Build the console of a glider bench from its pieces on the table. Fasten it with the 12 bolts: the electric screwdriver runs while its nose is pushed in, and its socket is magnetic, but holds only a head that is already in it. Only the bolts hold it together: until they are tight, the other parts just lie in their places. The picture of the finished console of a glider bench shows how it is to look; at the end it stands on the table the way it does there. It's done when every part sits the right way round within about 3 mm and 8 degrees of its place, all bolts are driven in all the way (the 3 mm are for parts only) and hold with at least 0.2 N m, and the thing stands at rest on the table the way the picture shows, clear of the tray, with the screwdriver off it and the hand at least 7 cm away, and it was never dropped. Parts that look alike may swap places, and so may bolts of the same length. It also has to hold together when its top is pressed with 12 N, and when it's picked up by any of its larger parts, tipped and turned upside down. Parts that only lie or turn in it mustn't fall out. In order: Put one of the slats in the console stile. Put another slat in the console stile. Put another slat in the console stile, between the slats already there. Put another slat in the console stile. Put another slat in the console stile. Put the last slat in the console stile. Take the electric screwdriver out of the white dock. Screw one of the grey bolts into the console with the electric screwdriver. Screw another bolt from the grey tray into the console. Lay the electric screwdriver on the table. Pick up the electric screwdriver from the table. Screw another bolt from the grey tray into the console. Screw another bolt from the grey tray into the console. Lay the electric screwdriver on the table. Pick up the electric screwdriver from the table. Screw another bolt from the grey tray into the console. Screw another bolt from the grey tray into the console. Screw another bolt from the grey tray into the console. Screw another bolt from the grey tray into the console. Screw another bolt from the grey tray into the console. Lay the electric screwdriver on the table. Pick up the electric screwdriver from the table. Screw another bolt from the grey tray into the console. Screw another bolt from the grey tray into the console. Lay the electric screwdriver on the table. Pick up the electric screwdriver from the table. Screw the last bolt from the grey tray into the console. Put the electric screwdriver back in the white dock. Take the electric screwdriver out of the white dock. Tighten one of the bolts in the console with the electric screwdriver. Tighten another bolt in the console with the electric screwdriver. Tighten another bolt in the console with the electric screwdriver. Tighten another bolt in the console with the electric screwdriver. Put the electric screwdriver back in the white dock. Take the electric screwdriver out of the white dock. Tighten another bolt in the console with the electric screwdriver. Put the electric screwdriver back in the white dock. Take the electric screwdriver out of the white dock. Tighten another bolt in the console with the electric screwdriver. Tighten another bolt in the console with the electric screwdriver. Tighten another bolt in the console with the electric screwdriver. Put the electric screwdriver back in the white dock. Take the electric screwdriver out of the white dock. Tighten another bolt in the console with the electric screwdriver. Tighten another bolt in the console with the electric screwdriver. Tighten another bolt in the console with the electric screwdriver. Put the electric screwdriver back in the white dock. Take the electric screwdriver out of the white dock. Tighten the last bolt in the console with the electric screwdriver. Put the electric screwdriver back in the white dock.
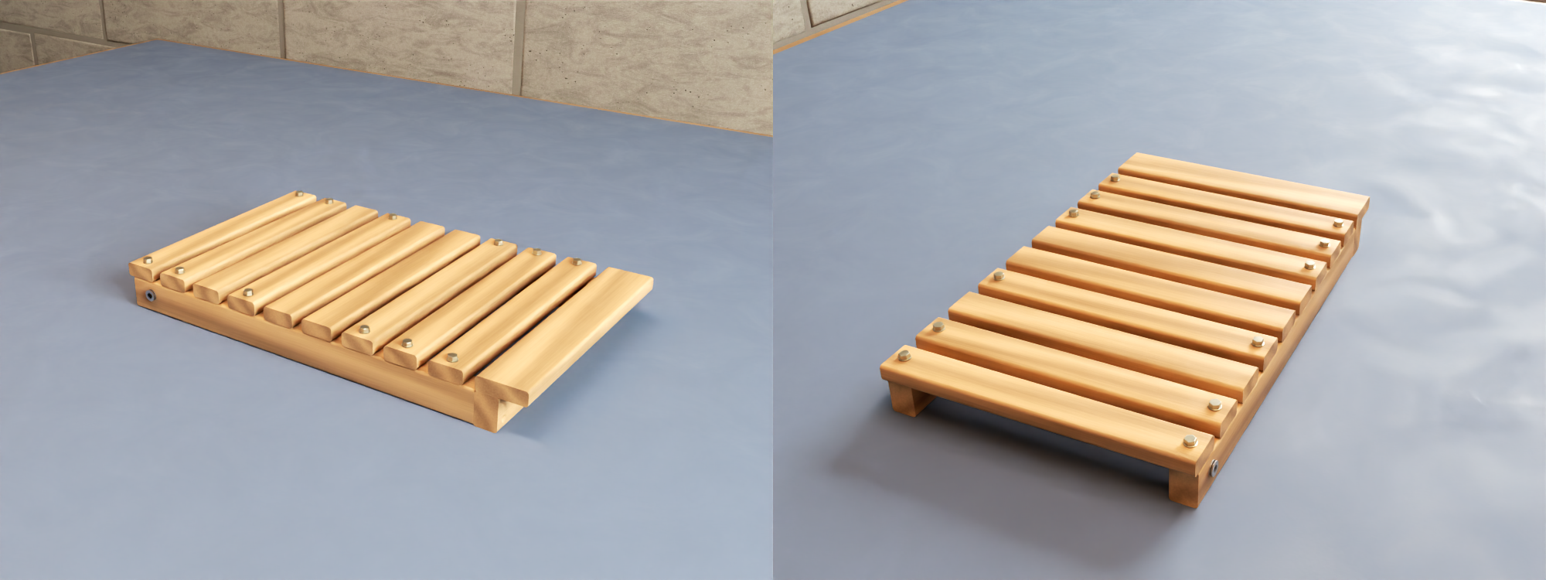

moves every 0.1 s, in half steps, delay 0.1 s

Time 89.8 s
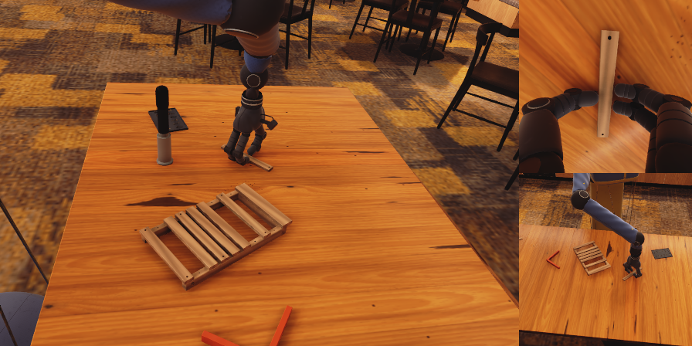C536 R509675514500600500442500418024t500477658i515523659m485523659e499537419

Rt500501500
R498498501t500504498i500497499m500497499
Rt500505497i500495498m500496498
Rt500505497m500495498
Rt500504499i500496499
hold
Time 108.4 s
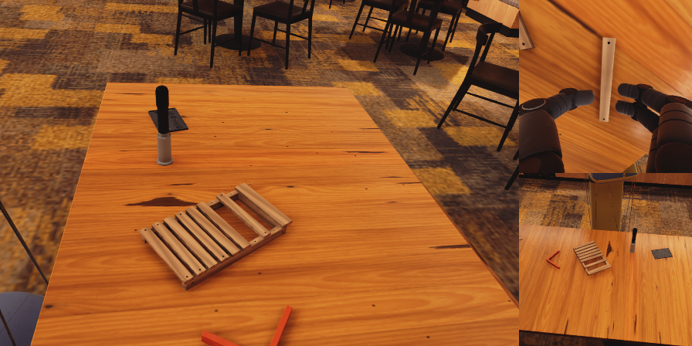C536 R492667258500600500422501437034t500471659i515528661m485527660e414504252

R496536502500500500500t500503499i500499499
R497526503t500505499i500497499m500498499
R496514502t500506498i500496498m500496498
Rt500506498i500495498m500495498
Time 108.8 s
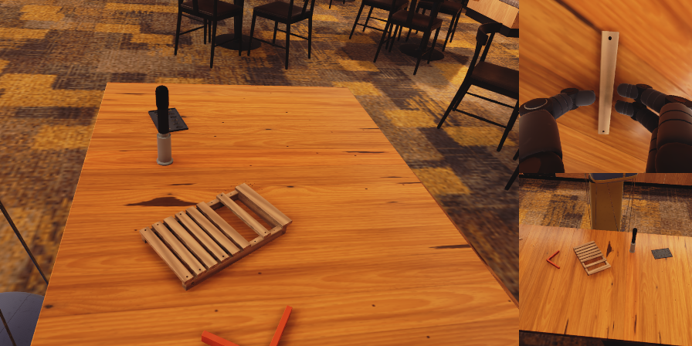C536 R493674258500600501422500437030t500474658i515526660m485526660e418505254

hold
R498496501t500496501i500501501m500501501
Rt500495502
hold
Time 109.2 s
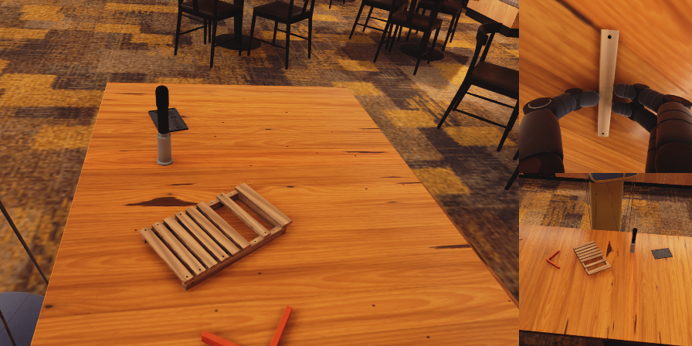C536 R492675258500600500422501437023t500477657i515523659m485523659e419505254

Rt500501501i500498501m500498501
R498498501t500502500i500499500m500499500
Rt500505499i500497499m500497499
R498498501t500506497i500496498m500496498
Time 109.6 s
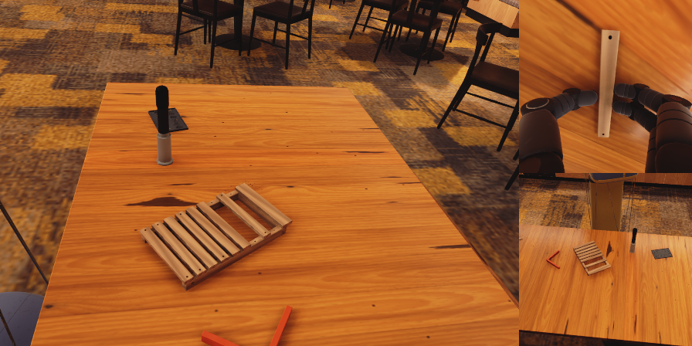C536 R493675258500600500422501437024t500476658i515523660m485523660e419505254

hold
Rt500504499i500497499m500497499
Ri500497500m500497500
hold
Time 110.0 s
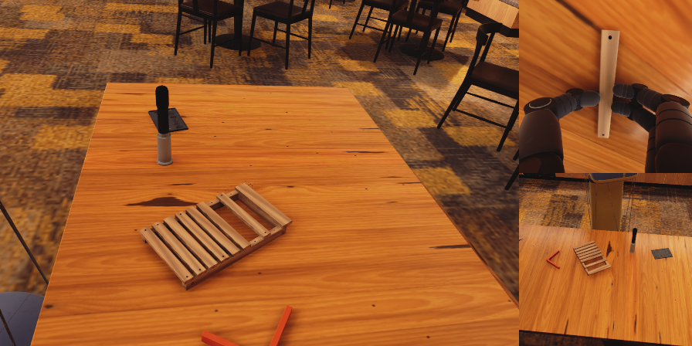C536 R493675258500600500422501437017t500481657i515520659m485520659e419505254

Rt500504499
Ri500496499m500496499
Rt500505498
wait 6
R496492502
R496474500
